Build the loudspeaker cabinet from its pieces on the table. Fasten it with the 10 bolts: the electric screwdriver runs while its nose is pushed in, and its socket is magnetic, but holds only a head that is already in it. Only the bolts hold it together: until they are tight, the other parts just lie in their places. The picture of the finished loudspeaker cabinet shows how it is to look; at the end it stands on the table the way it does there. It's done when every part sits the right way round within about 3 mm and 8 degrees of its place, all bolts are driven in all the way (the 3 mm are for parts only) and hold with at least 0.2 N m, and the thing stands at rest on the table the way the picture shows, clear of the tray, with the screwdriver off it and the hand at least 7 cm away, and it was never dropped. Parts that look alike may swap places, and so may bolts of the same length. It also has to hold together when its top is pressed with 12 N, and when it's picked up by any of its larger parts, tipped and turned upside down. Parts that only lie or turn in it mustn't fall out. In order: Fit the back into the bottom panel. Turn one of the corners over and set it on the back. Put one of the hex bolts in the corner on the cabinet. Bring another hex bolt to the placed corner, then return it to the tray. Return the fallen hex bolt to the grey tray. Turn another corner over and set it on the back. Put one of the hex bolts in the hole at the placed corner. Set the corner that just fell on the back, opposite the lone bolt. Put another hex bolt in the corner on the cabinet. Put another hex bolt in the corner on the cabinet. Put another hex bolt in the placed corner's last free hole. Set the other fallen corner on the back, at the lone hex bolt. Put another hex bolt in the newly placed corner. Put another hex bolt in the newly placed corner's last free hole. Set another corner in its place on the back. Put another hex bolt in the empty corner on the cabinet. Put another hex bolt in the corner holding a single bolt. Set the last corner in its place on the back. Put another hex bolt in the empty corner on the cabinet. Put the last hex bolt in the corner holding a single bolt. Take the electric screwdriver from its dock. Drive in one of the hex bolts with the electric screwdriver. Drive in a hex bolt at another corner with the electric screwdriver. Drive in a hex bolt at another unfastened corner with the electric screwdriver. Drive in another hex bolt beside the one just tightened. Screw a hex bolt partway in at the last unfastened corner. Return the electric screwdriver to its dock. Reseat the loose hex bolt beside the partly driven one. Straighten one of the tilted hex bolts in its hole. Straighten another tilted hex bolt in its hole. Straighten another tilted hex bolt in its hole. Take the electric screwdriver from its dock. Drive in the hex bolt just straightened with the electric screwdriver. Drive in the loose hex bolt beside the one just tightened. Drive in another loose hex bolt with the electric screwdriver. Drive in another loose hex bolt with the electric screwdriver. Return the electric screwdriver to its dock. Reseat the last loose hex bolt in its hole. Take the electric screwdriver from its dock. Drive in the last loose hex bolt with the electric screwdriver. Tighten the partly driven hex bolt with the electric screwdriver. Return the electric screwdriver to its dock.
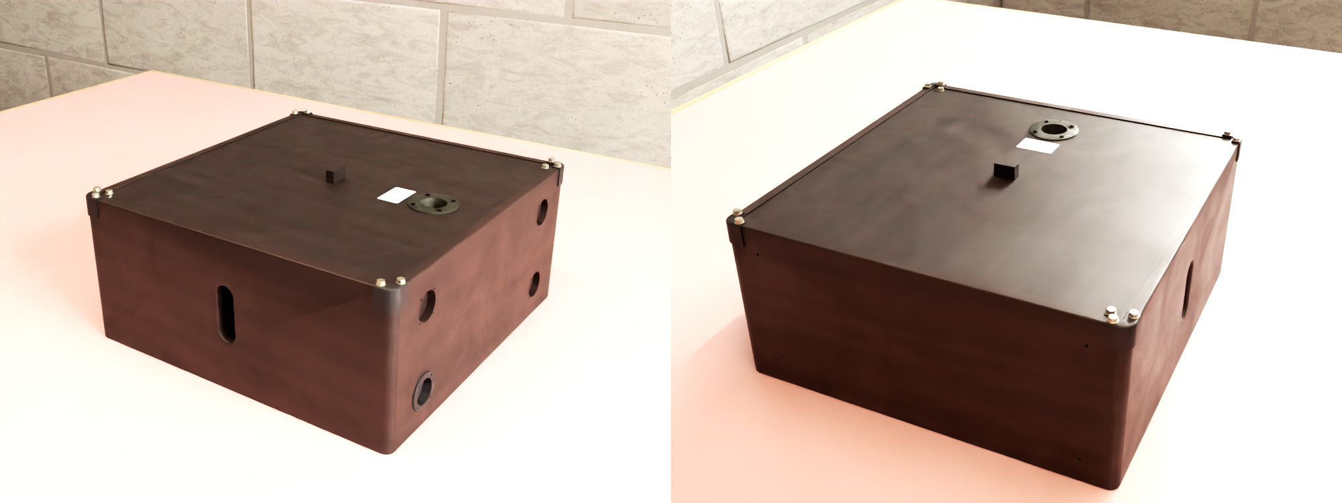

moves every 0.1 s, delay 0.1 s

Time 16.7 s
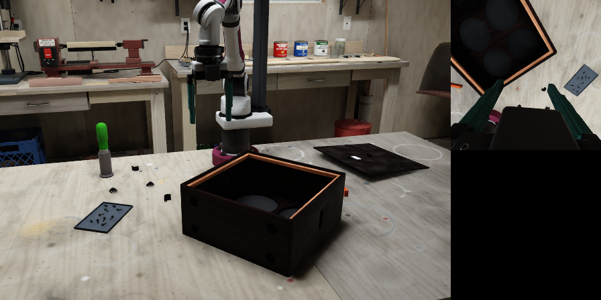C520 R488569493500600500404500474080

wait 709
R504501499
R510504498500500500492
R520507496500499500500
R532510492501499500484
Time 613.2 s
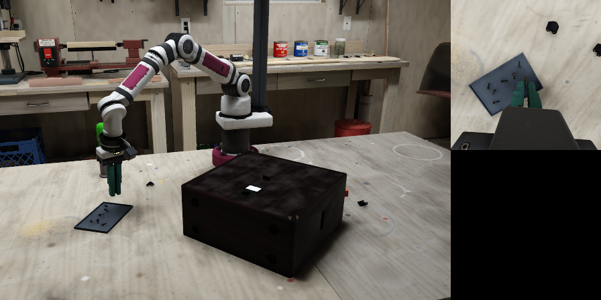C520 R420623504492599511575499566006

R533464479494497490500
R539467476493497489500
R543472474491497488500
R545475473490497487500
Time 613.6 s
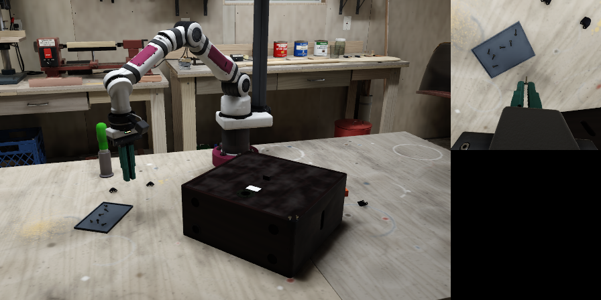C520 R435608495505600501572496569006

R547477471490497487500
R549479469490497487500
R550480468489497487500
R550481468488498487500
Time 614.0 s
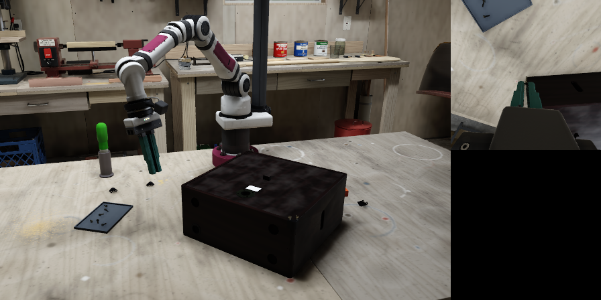C520 R455599482522597487568494573006

R549483468487499487500
R547484468487499487500
R548484467487499487500
R549483467487500487500
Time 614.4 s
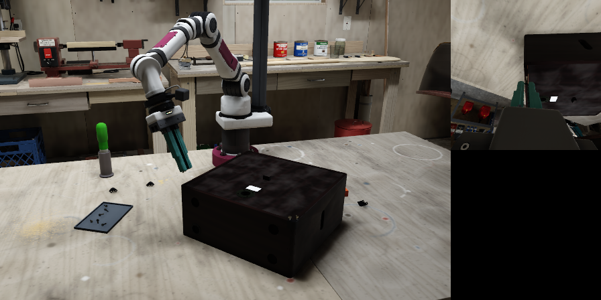C520 R476591468539588472565495575006

R549482469486502488500
R549482470485503488500
R547484470485504488500
R546486470485505488500
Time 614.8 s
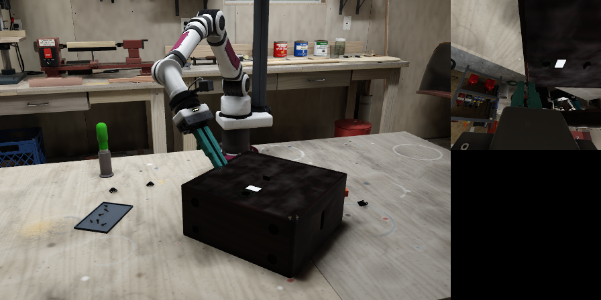C520 R498584455552572455567499574006

R543490469485507488500
R541494468485509489500
R537497469487511490500
R533502472488513491500
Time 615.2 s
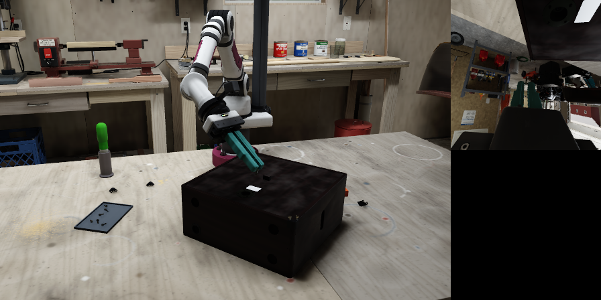C520 R516580441556552436574502567006

R528509477490515492500
R522516483492517493500
R516524488495518494500
R512528493498517496500
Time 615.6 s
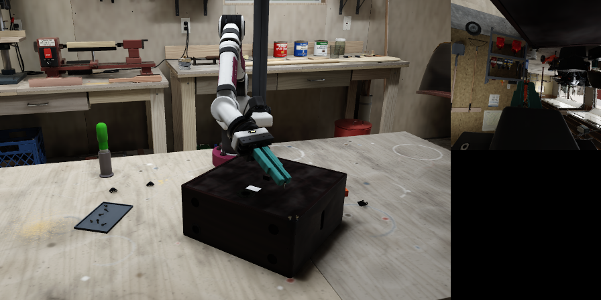C520 R528584432545537419587500548006

R508530498500515498500
R504527501501512499500
R501519502501507500500
R501511502500503500500
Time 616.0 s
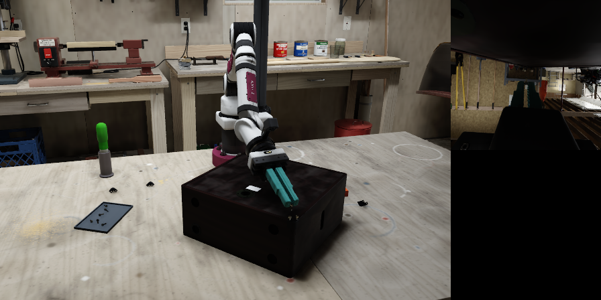C520 R531595431529535411595498531006

R501504501500501500500
hold
hold
hold
hold
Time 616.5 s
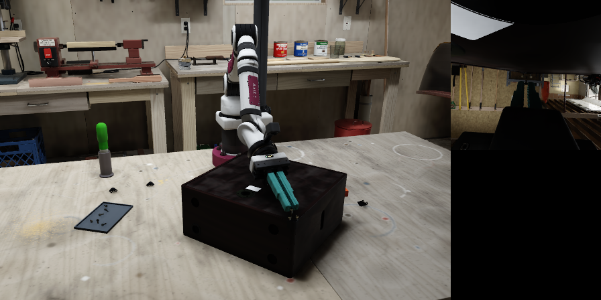C520 R531597432528535411596498529006

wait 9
R500501500
R499502501
R499503502
R499503502
R499503501
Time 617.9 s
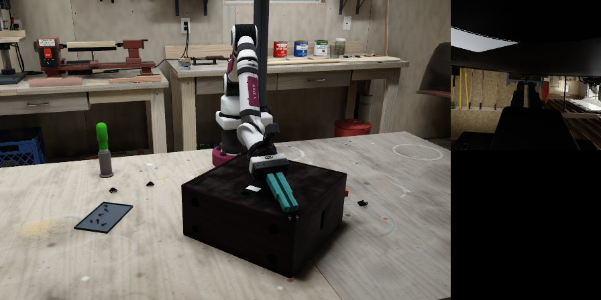C520 R531598432528535411596498529006

R500503501
R501502500
R501502500
hold
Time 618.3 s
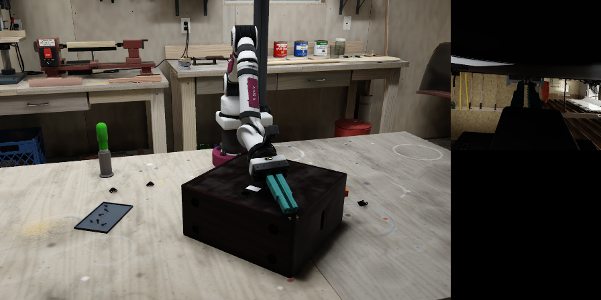C520 R531599433528535411596498529006

R500502500
hold
R500500500
hold
hold
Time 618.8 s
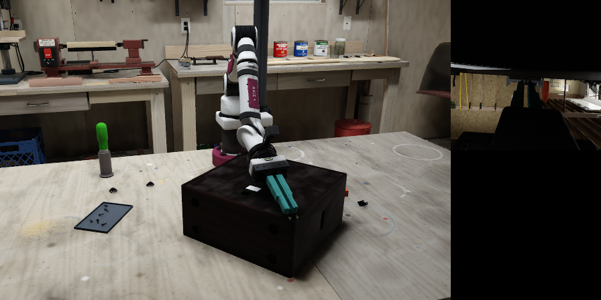C520 R531599433528535411596498529006

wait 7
R500501499
hold
R499502500
hold
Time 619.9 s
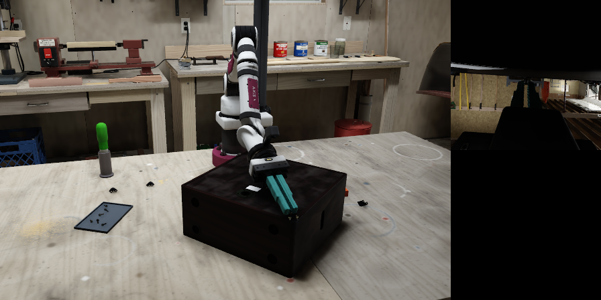C520 R531599432528535411596498529006

R499502500
hold
R499502500
R500502500
